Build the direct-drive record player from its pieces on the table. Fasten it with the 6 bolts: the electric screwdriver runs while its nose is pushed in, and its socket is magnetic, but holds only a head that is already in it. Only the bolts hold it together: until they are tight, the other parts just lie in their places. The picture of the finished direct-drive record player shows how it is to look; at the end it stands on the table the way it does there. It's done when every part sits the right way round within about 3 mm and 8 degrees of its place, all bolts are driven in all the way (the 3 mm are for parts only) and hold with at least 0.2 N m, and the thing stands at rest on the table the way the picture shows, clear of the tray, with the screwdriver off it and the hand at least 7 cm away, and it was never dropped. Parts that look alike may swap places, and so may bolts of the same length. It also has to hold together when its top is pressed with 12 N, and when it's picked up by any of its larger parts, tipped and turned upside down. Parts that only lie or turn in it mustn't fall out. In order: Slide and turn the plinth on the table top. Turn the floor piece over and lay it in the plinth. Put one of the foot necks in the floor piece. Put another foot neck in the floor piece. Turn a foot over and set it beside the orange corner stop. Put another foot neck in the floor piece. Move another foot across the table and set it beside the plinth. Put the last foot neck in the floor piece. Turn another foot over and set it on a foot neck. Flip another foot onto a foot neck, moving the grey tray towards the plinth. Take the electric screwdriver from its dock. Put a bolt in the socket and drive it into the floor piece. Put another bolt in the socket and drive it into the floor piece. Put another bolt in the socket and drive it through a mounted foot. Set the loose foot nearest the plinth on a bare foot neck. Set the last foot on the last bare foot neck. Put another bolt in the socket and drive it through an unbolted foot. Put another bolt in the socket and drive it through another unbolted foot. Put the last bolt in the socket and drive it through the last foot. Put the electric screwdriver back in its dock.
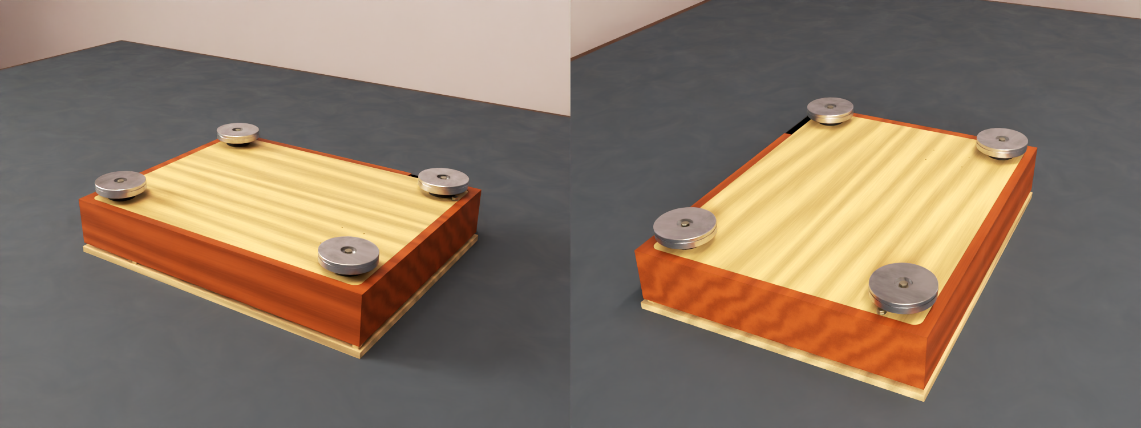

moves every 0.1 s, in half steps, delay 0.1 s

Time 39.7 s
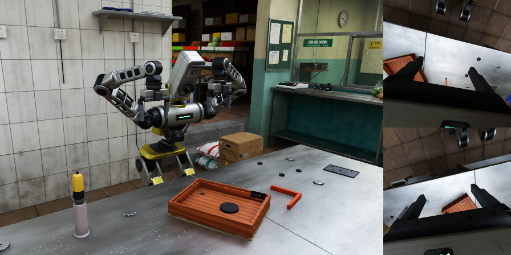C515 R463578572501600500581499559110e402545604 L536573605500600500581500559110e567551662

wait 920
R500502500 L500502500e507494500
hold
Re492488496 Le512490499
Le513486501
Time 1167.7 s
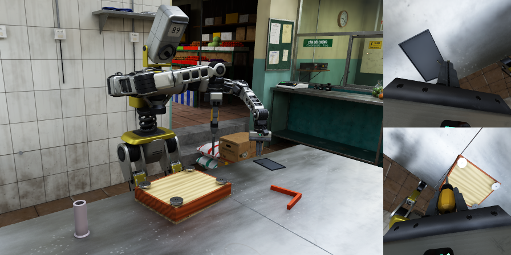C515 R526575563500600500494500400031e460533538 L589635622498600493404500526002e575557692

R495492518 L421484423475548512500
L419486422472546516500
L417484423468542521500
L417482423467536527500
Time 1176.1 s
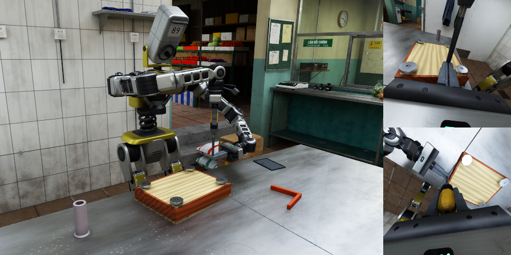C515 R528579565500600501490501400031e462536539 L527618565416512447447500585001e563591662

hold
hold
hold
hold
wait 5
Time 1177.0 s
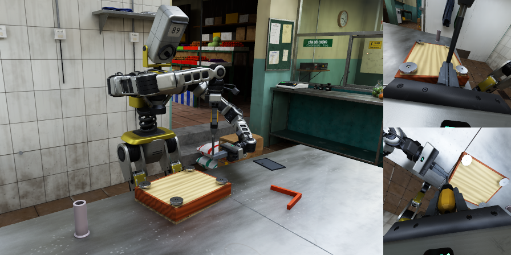C515 R528579565500600501490501400031e462536539 L527618565416512447447500585001e563591663

hold
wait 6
L500500500500500500514
hold
hold
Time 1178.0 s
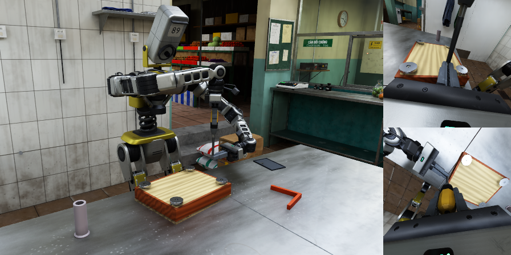C515 R528580565500600500490500400031e462536539 L527618565416512447447500585015e563591662

hold
hold
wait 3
R498492501
R498482501
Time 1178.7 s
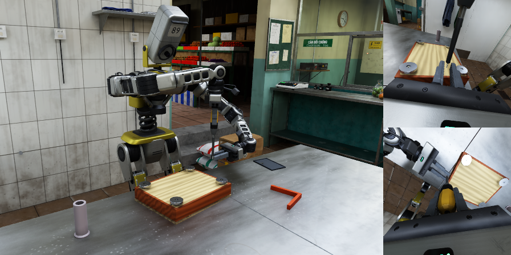C515 R528579565500600500490500400031e462535539 L527618565416512447447500585015e563591662

R497472499
R500468500
R500474500
R500486500
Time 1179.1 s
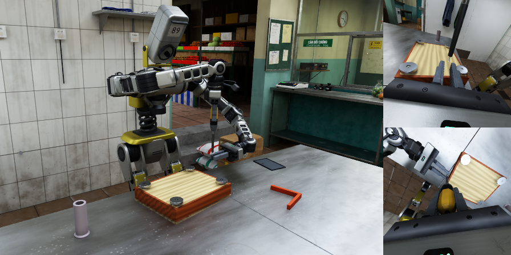C515 R528574565500600500490500400031e462533539 L527618565416512447447500585015e563591662

hold
hold
hold
hold
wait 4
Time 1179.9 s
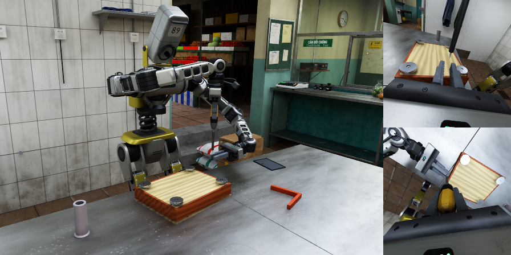C515 R528573565500600500490500400031e462532539 L527618565416512447447500585015e563591662

hold
hold
hold
hold
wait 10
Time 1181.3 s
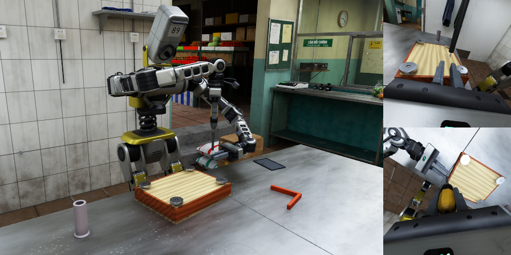C515 R528573565500600500490500400031e462532539 L527618565416512447447500585015e563591662

hold
hold
hold
hold
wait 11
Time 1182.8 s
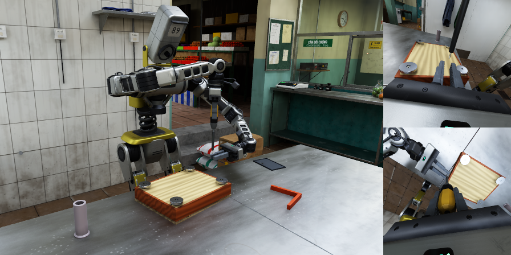C515 R528573565500600500490500400031e462532539 L527618565416512447447500585015e563591662

hold
hold
hold
hold
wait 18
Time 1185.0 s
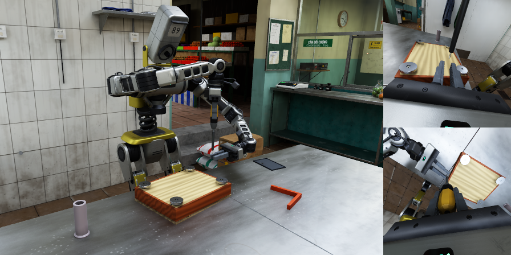C515 R528573565500600500490500400031e462532539 L527618565416512447447500585015e563591662

hold
hold
hold
hold
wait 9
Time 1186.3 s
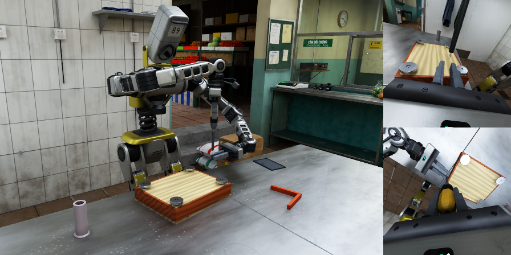C515 R528573565500600500490500400031e462532539 L527618565416512447447500585015e563591662

hold
hold
hold
hold
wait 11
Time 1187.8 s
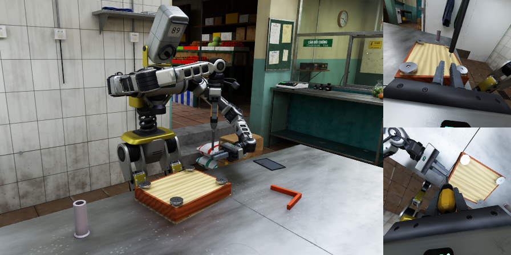C515 R528573565500600500490500400031e462532539 L527618565416512447447500585015e563591662

hold
hold
hold
hold
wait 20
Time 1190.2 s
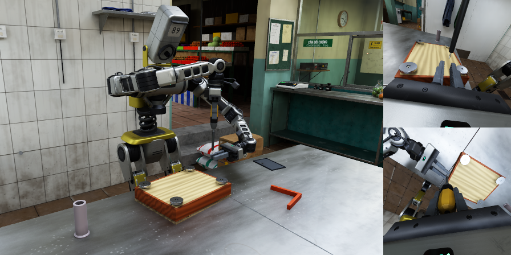C515 R528573565500600500490500400031e462532539 L527618565416512447447500585015e563591662

hold
hold
hold
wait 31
R487504502 L511498509
